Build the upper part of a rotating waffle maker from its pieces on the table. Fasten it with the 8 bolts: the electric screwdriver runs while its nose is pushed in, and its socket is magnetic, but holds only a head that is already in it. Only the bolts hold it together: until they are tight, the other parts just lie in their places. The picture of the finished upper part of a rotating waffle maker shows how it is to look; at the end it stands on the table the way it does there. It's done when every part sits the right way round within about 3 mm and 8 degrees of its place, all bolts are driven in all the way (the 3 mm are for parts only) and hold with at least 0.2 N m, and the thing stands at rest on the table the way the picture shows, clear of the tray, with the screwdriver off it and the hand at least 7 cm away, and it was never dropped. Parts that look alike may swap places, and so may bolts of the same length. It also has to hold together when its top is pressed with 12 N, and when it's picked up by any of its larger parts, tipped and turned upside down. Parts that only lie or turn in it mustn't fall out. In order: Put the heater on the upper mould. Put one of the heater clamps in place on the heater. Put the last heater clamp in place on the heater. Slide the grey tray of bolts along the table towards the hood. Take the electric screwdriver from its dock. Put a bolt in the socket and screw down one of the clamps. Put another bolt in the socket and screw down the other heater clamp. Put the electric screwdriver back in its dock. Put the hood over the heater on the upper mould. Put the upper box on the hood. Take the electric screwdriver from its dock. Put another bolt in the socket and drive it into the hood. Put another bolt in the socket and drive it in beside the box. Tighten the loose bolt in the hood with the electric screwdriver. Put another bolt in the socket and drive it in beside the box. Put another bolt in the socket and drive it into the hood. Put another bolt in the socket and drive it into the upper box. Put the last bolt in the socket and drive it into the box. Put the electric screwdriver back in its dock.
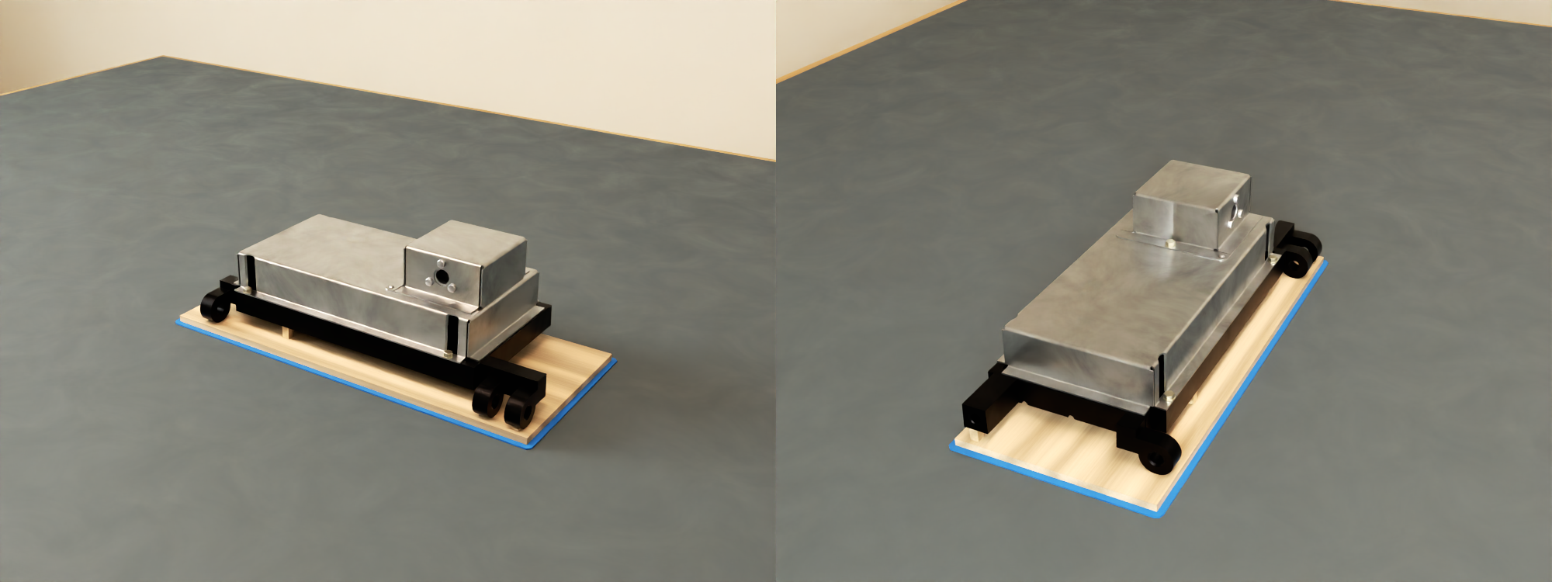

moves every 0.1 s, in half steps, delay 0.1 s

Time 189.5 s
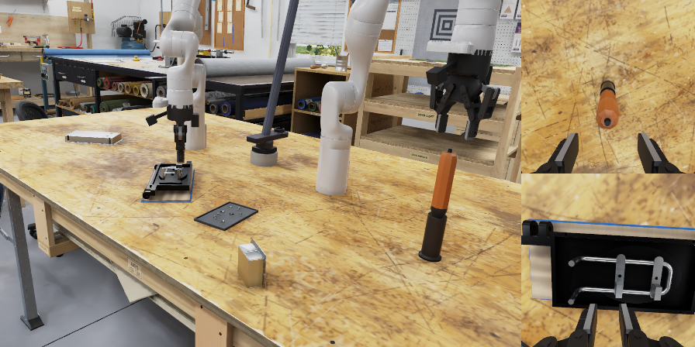C518 R445585550500600500481500598017e443452609 L598540458499600500454500589060e571438528

R557504418503456501500
R557506413500454500500
R557508413500454500500
R555508414500456500500
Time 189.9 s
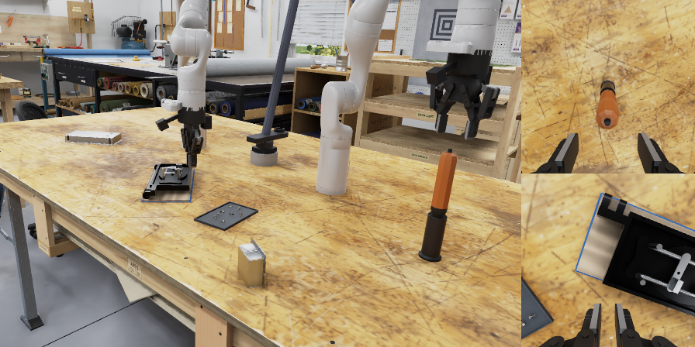C518 R456585533500600500450500587014e445460599 L598540458499600500455500589060e570438528

R557508413500456500500
R557508413499456498503
R550510423499460498500
R540512436498466501500
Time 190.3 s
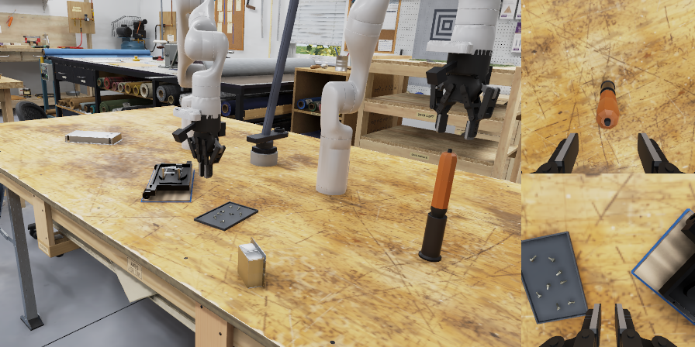C518 R469586514500600501425499566014e449474586 L598540458499600500455500589060e571438528

R528514454498476501497
R517518473500488500500
R504518488500496500500
hold
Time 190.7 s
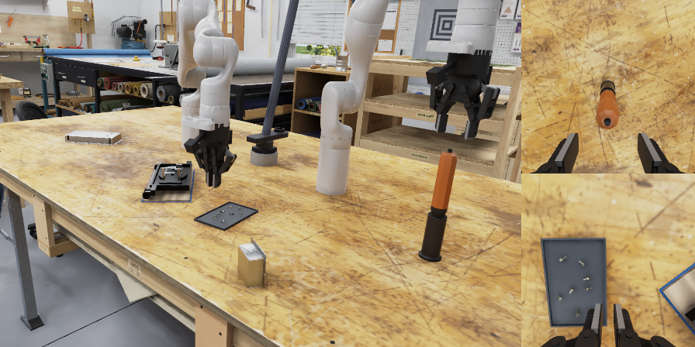C518 R474590506499600501416499554012e453487578 L598540458499600500455500589060e571438528

hold
hold
hold
hold
hold
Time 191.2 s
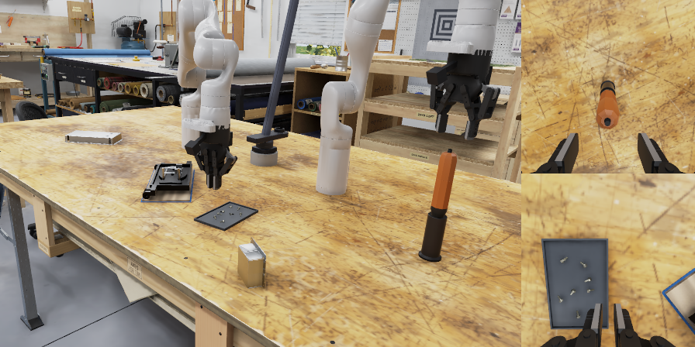C518 R474590506499600500416499554012e453487578 L598540458499600500454500589060e571438528

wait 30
R499510498
R495526493
R494540492
R492542490
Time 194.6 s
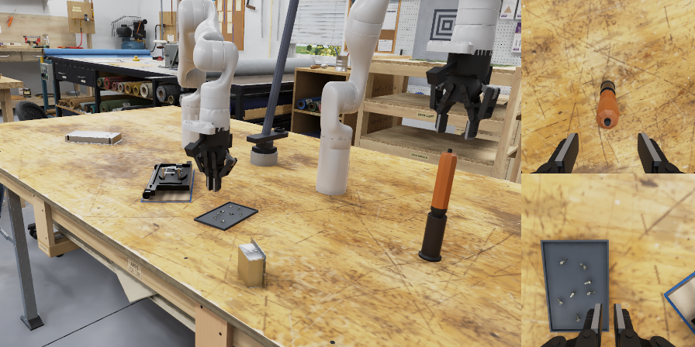C518 R473594505499600501416499554012e453490577 L598540458499600500455500589060e571438528

R495538489
R494538492
R496530495
R497522497
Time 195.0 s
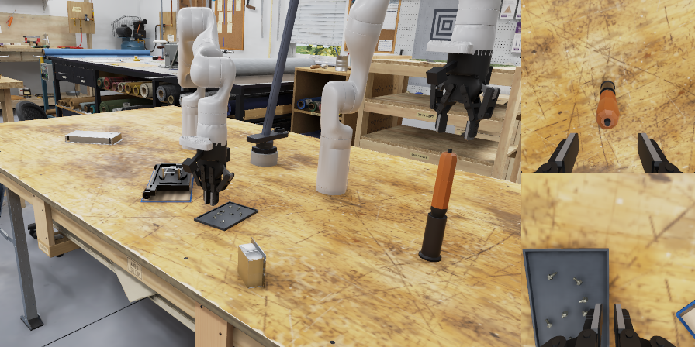C518 R472601503499600501416499554012e453494574 L598540458499600500455500589060e571438528

R499516498
R500518500
R500512500
R500504500
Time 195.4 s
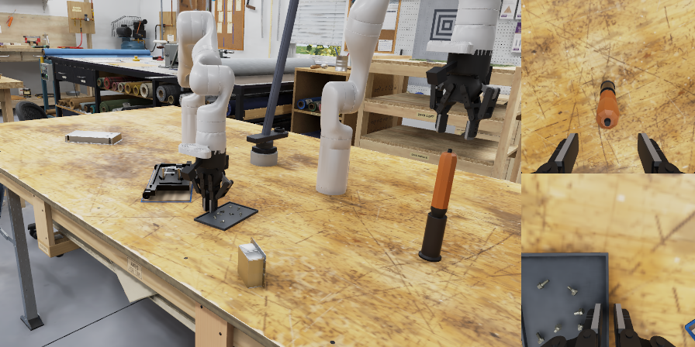C518 R472605503499600501416499554012e453496573 L598540458499600500455500589060e571438528

R500504500500500500488
hold
hold
hold
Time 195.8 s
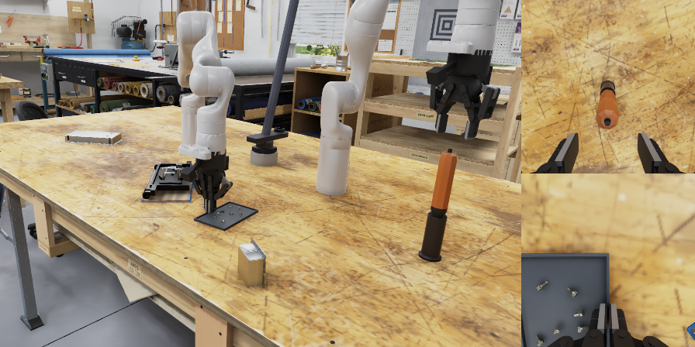C518 R472606503499600500416499554003e453496573 L598540458499600500455500589060e571438528

R500502500500500500500
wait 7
R493502499
R482504494
R470504491500502500500
R457504485500504500500
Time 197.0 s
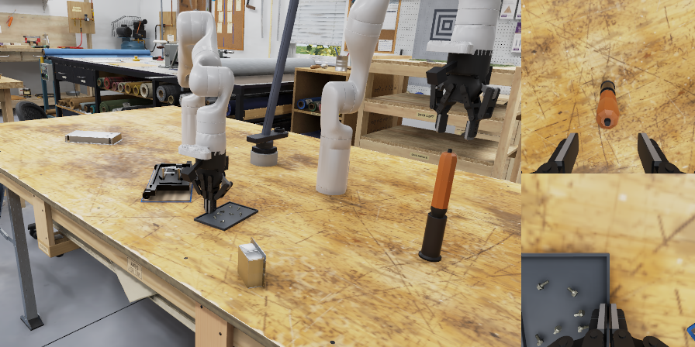C518 R472606503500600500416500554003e452496573 L598540458499600500455500589060e571438528

R440504481499506503500
R426504479
R419502477500510504500
R420504479
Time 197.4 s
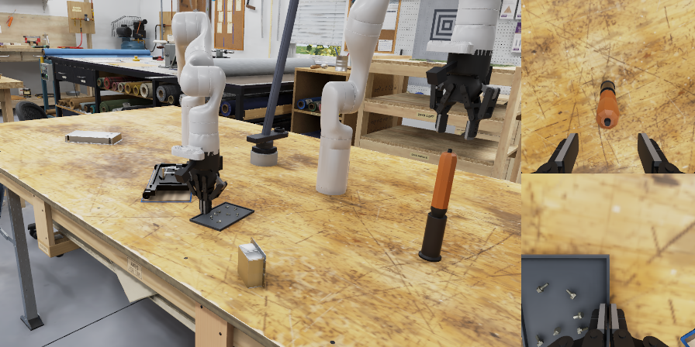C518 R466606501502600501416501554003e447498572 L598540458499600500455500589060e571438528

R420498479496508506500
R420498479495508504500
R425498481498508505500
R451498486499504503500
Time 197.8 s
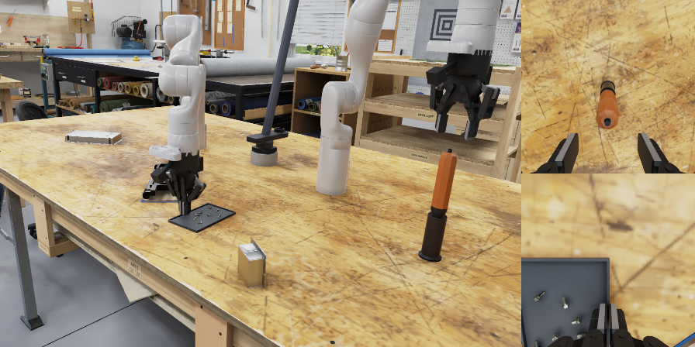C518 R454606497501600501418500557003e442499571 L598540458499600500455500589060e571438528

R452498488499506503500
R437496485
R423496486498508505500
R428498489499510503500
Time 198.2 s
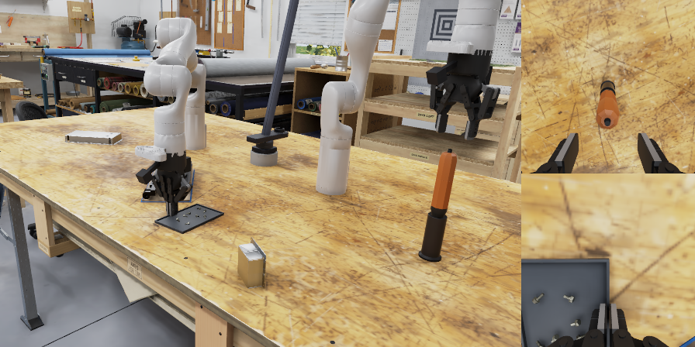C518 R447606496501600501418500558003e438501570 L598540458499600500454500589060e571438528

R435498490
R432498492499508507500
R430498494
R427498496500508504500
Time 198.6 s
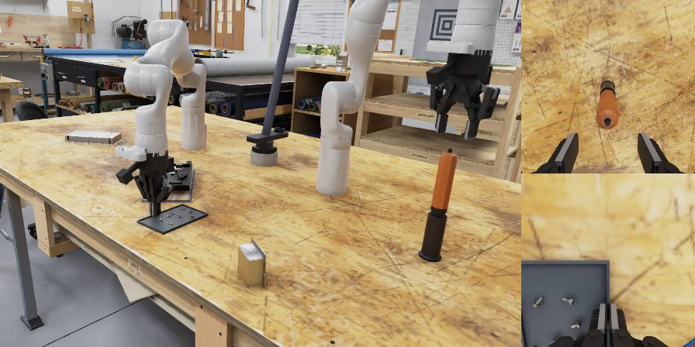C518 R437606494502600501420501561003e431502570 L598540458499600500455500589060e571438528

R425498496500508504500
R429498497498506501500
R421498498499508503500
R433498500
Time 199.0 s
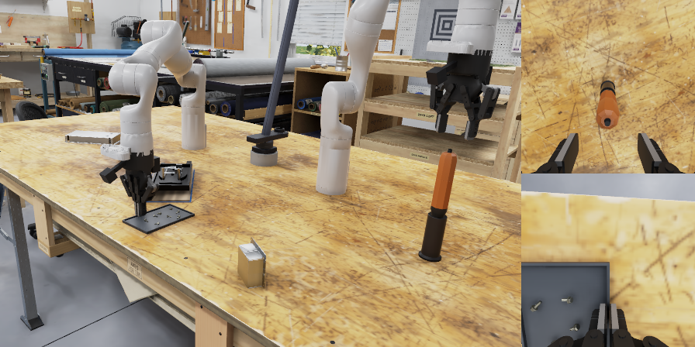C518 R427606493501600500422501563003e426504569 L598540458499600500455500589060e571438528

R438498497500506504500
R441498499502506504500
R449498497502508504500
R450498499
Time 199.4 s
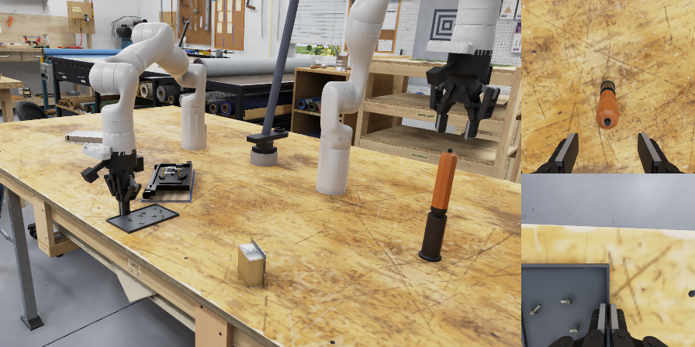C518 R418606493502600500423501564003e421507569 L598540458499600500455500589060e571438528

R456498499
R462498498
R467498499
R474498500499506503500
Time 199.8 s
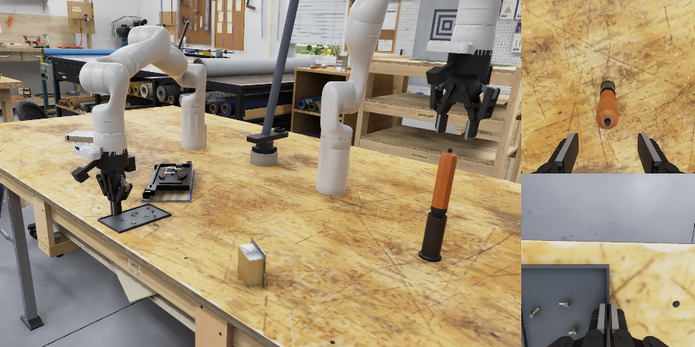C518 R414606493501600501424500565003e420507569 L598540458499600500455500589060e571438528

R478498500
R483498501499504503500
hold
hold
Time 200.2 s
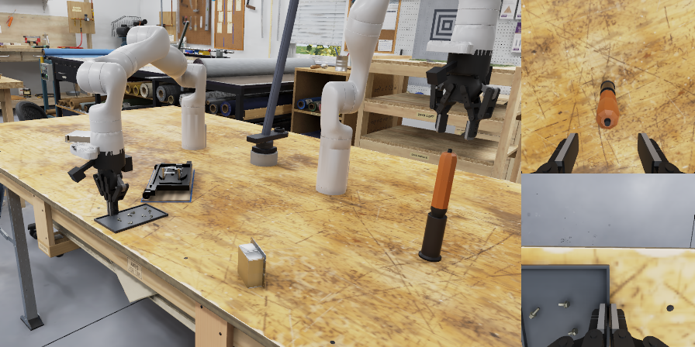C518 R413606493501600501425500566003e419507569 L598540458499600500455500589060e571438528

hold
hold
hold
hold
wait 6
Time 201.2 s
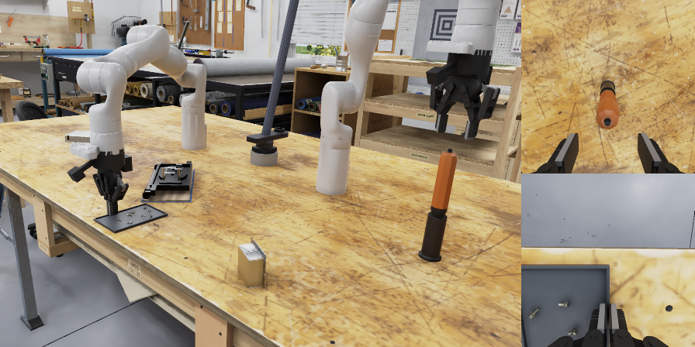C518 R412606493501600500425500566003e419507569 L598540458499600500455500589060e571438528

hold
hold
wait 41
R487498499
R480498500
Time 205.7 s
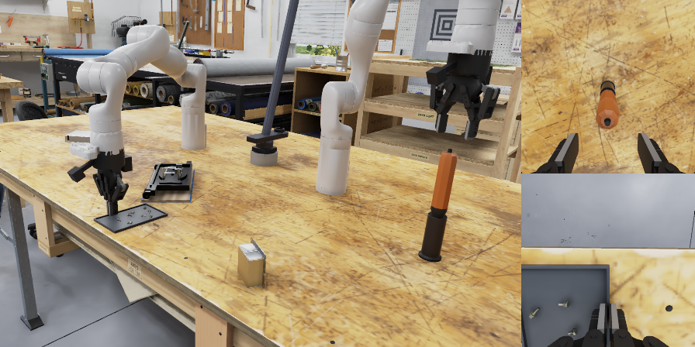C518 R412606493501600500425500566003e419507569 L598540458499600500455500589060e571438528

R470498500
R462498503
R456498508
R450498516
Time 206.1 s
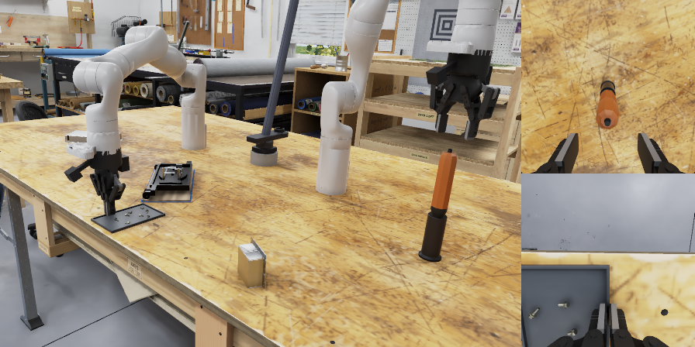C518 R410606493501600500425501566003e418508569 L598540458499600500455500589060e571438528

R451498523
R451498529
R449498534
R449500539
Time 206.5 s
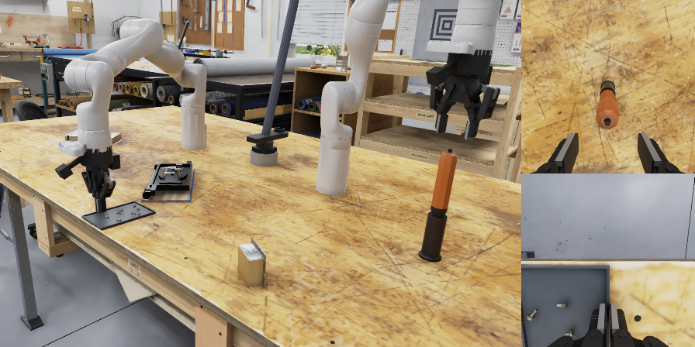C518 R403605497501600499425501567003e414503572 L598540458499600500455500589060e571438528

R450500542
R450498542
R447498544
R450500542
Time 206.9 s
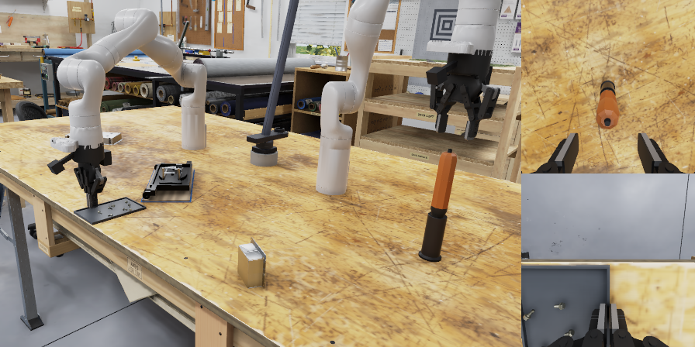C518 R396605503501600499425502566003e409496576 L598540458499600500455500589060e571438528

R449500545
R452500546
R449498549
R453498550
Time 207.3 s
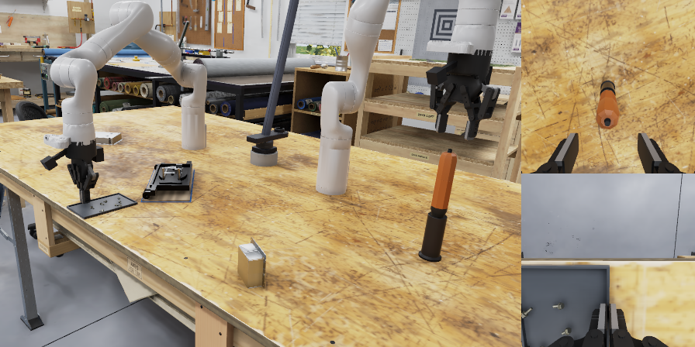C518 R388605510501600498425502567002e405491580 L598540458499600500455500589060e571438528

R453498550
R459498547
R459498547
R457498553
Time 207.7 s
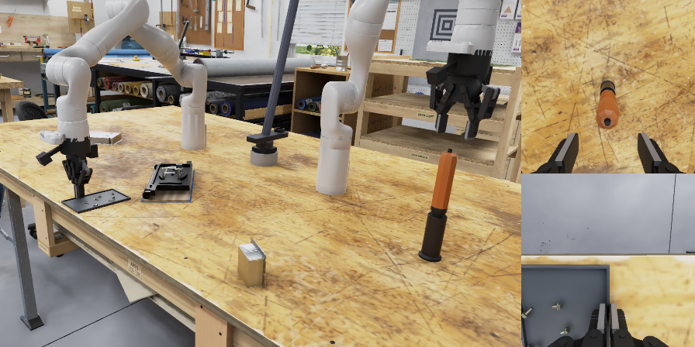C518 R381605519500600499426501567003e401486584 L598540458499600500455500589060e571438528

R459500552
R462500550
R463500552
R464500554
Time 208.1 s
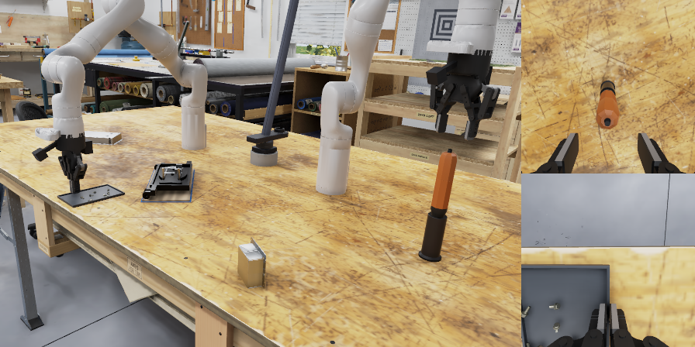C518 R374605528501600498426502567003e395480591 L598540458499600500455500589060e571438528

R461500557
R461500557
R462500555
R462502555
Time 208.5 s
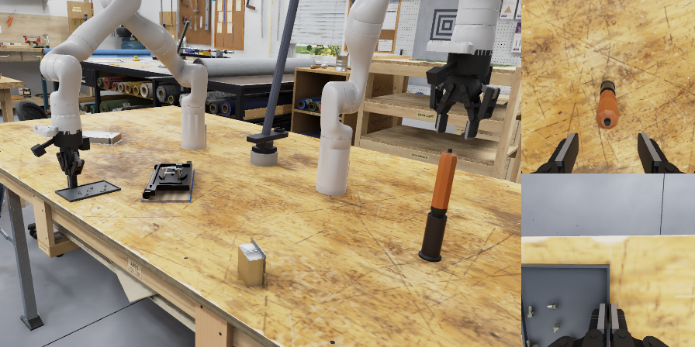C518 R368605538501600498426502567002e391476596 L598540458499600500455500589060e571438528

R464500554
R462500559
R458502561
R463500552
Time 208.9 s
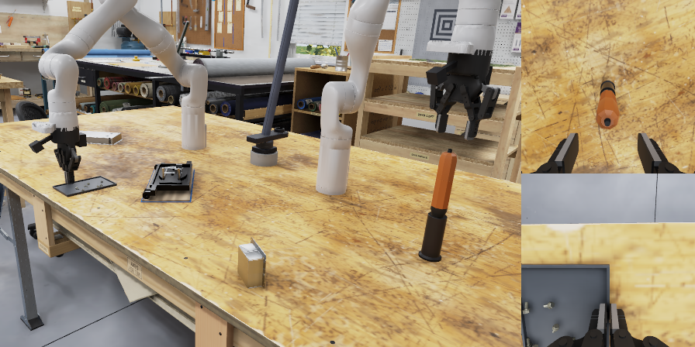C518 R364605545502600498426502567003e389474600 L598540458499600500455500589060e571438528

R463500557
R462500559
R463500557
R462500559
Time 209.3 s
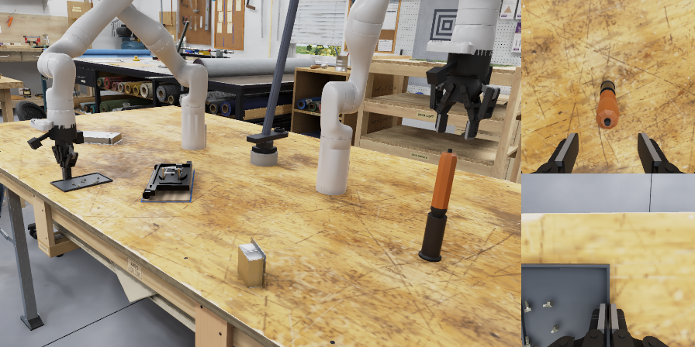C518 R358605554500600499426500567003e385472605 L598540458499600500455500589060e571438528

R462500559
R465500556
R469500552
R469500550
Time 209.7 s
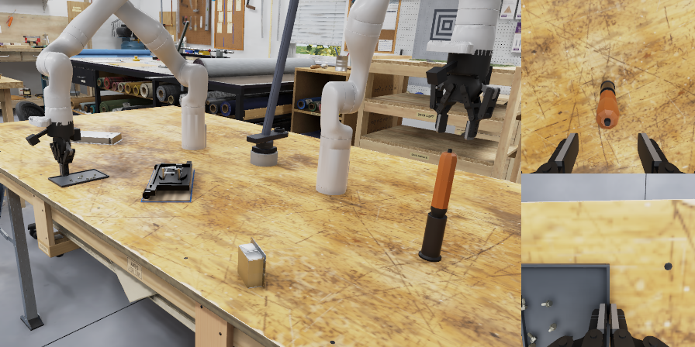C518 R352605563501600498426502567003e381470611 L598540458499600500455500589060e571438528

R470500547
R476498536
R478500535
R482498529
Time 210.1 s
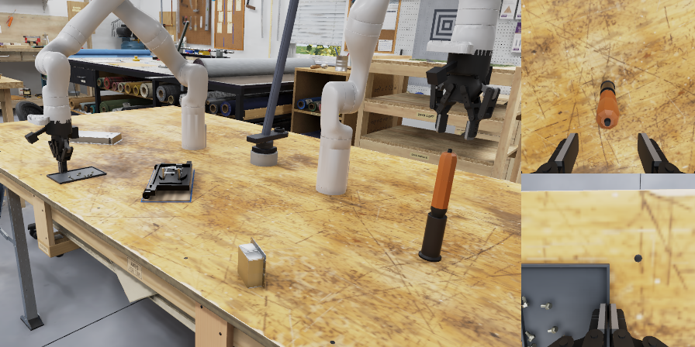C518 R348605569500600500426500567002e379469614 L598540458499600500455500589060e571438528

R483498527
hold
R489500515
hold
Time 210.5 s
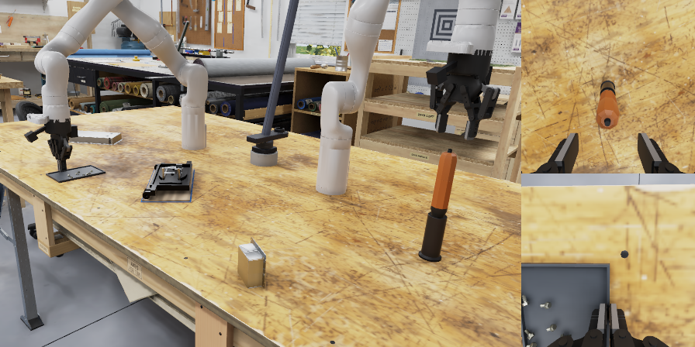C518 R347605572501600499426501567003e378468616 L598540458499600500455500589060e571438528

hold
hold
R496498506
R499498503
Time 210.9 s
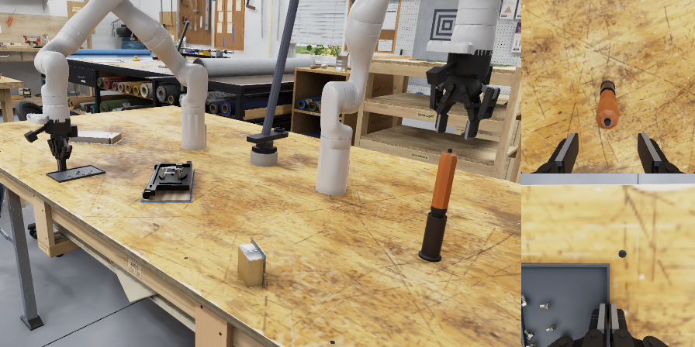C518 R346605572500600499425501567003e378468616 L598540458499600500455500589060e571438528

R500502500503500501514
R499500498501498502506
Re495502504
R502498499500500500500
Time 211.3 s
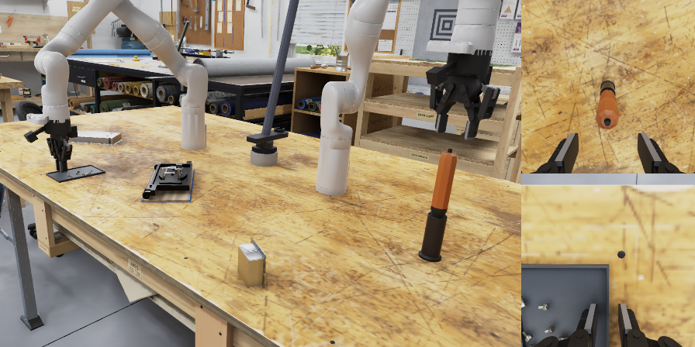C518 R346605572499600500425500566016e378468616 L598540458499600500455500589060e571438528

hold
hold
hold
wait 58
L498506501500504500500
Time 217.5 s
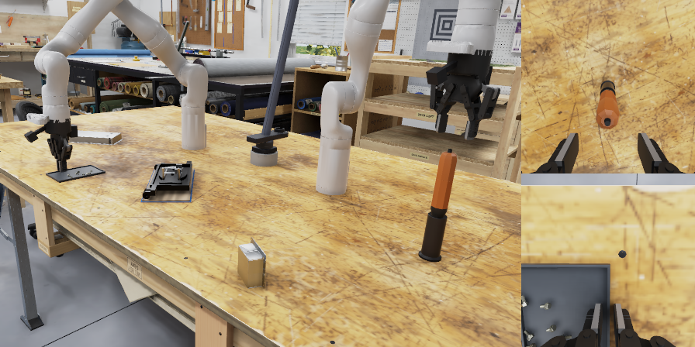C518 R346605572500600500425500567012e378468616 L598540458499600500454500589060e571438528

L497520499500510500500
L495532498500516500500
L496540495500520500500
L496540495500518500500
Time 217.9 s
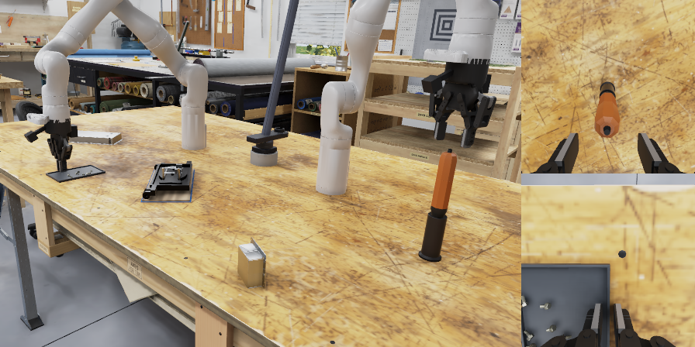C518 R346605572500600500425500567012e378468616 L597545457499600500462500593060e571439527

L499540498
L497538499
L500536500
L500534500
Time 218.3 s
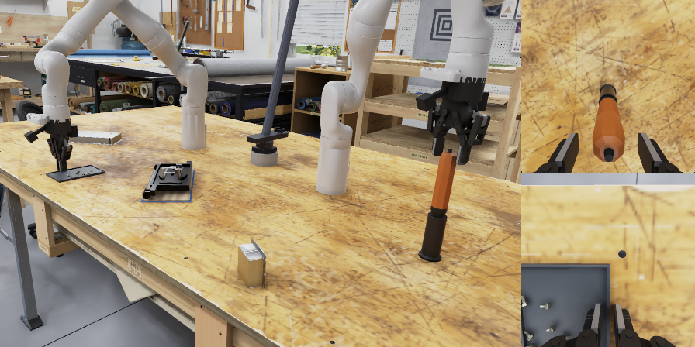C518 R346605572500600500425500567012e378468616 L597553457499600500468499595060e572440524

L500530500
L500524500
hold
hold
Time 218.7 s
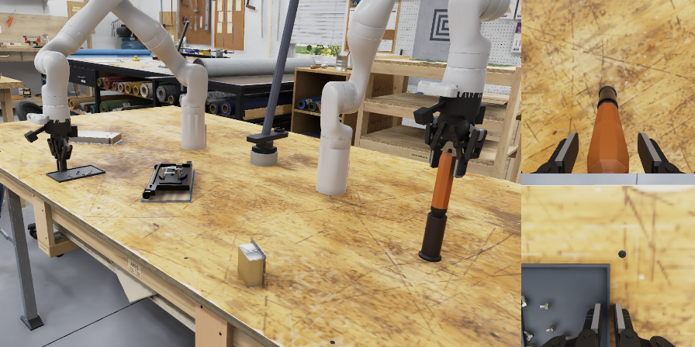C518 R346605572500600500425500567012e378468616 L597559457499600500468499595060e573441521

L500498500500500500460
L500500500500500500460
L500500500499500498460
hold
L500498500500500500460
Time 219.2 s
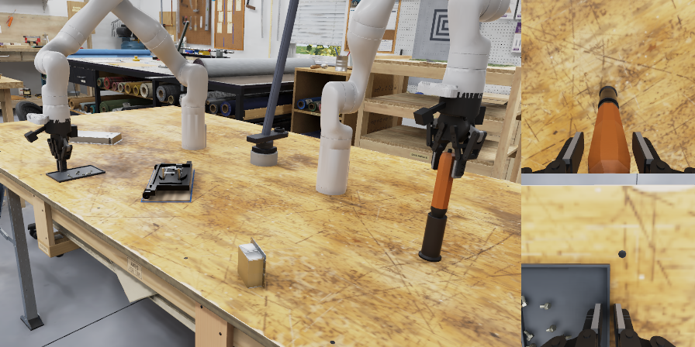C518 R346605572500600500425500567012e378468616 L597559457499600500468500595039e573441521

hold
hold
hold
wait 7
R500490500 L500488500
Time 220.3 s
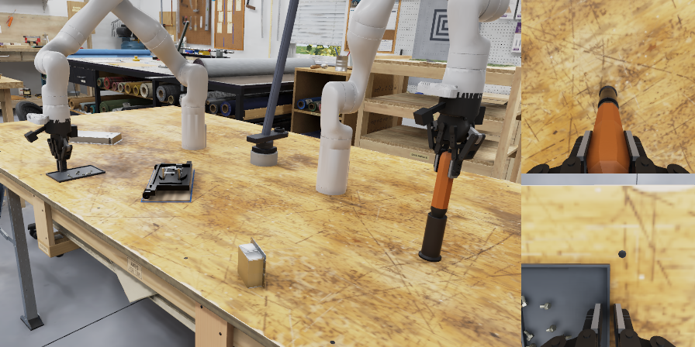C518 R346605572500600500425500567012e378468616 L597559457499600500468500595032e573441521

R500472500500500500503 L500468500
R500452500500492500500 L500440500
R503444501500480500497 L501416497
R506450504500464500500 L493404499500502500500
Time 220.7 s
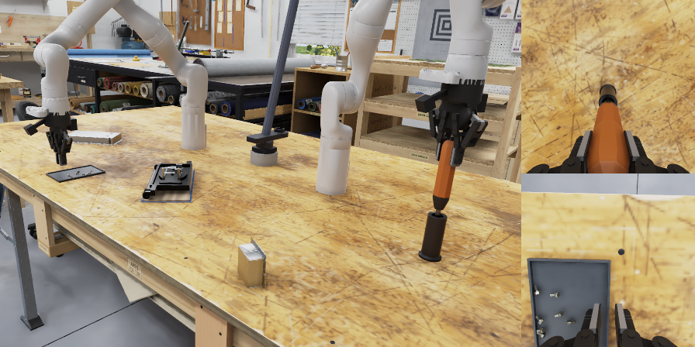C518 R346598572499600500423499563015e379465618 L597551457499600500468500595032e572440524

R508464503502448499493 L482398499498506501500
R507478506502440499500 L458414502500512500500
R507482501500438500500 L431436505500520500500
R508484503500440500500 L405464507500526500500
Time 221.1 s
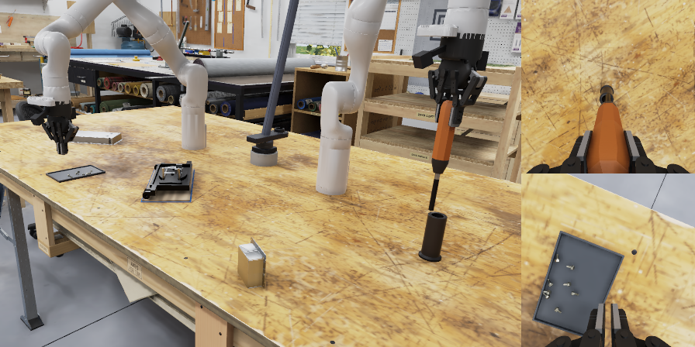C518 R348591573499600500404499530006e380461624 L591532457499600500474500596032e569437531

R510486502501440497494 L398478510500528500500
R506488504499440498500 L394490511500530500500
R508488503500440500500 L396492511500530500500
R509490505500440500500 L395494513501528502500
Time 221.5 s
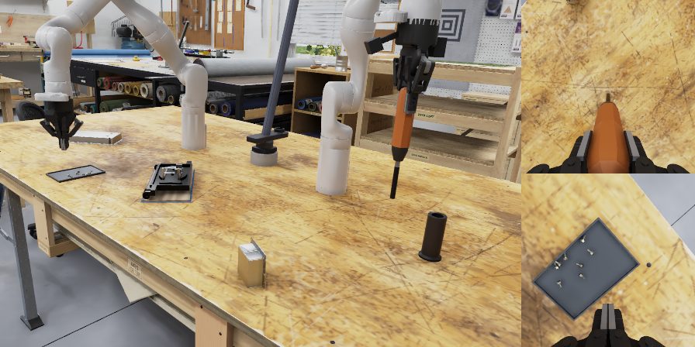C518 R350588574500600500401500485000e378460629 L569528459500600500495500600032e564436537

R509488501500440500500 L395494513501528502500
R506488504500440500500 L394496516500530500500
R509490501500442500500 L395496518500530500500
R504492505502452499500 L394496522501530502500
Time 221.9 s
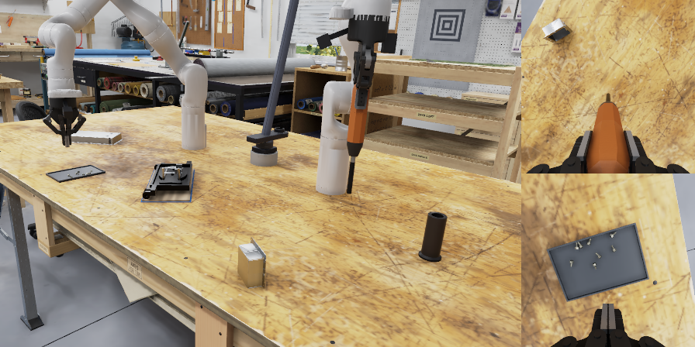C518 R352585575499600500421499439000e375460634 L544528463500600500519500598032e560435539

R505494502502464499500 L398494525501530502500
R503496501500480500500 L398496531500530500500
R502498499500492500500 L401498537500530500500
L404498544501530502500
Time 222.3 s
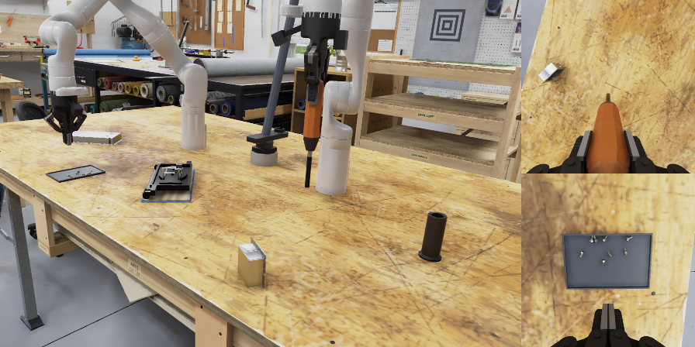C518 R353584575499600500433500426000e374460636 L525527469500600500538500593032e558435539

L408498549501530502500
L411498552500530500500
L413498556500530500500
L417496560501530502500
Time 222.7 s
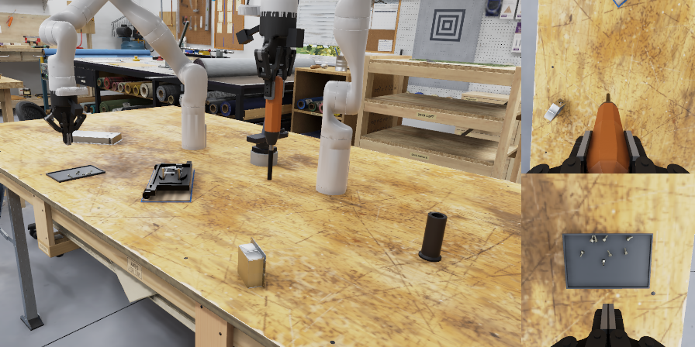C518 R352584575499600500433500426000e374460636 L503527481500600500560500580032e554435539

L420494568501530502500
L425496574500528500500
L431498578500528500500
L436498581501530502500
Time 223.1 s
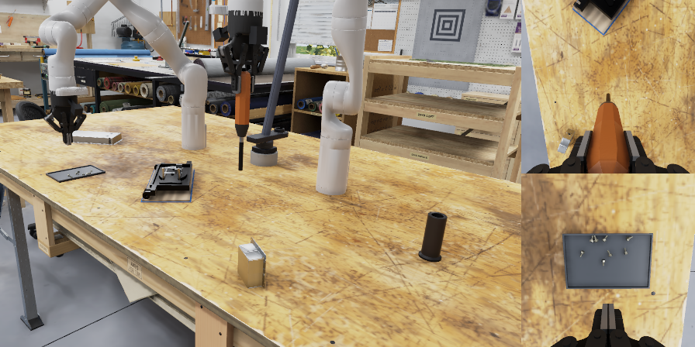C518 R352584575499600500433500426000e374460636 L489527494500600501574500568032e552435539

L439496584501530502500
L444494588500530500500
L445496592500530500500
L452498593501530502500
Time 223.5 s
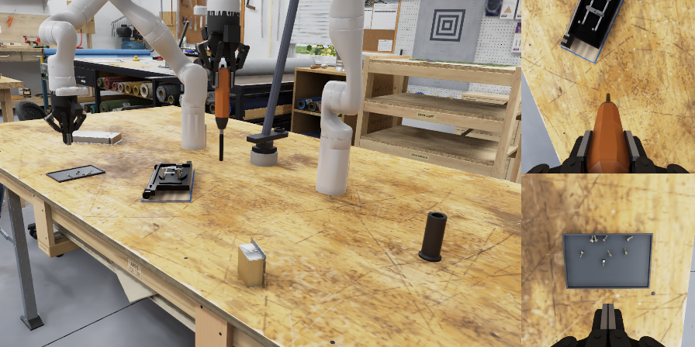C518 R352584575499600500433500426000e374460636 L476527512500600500587500550032e549435540

L460498597501530502500
L468496600501530502500
L470494601500530500500
L475496597500528500500
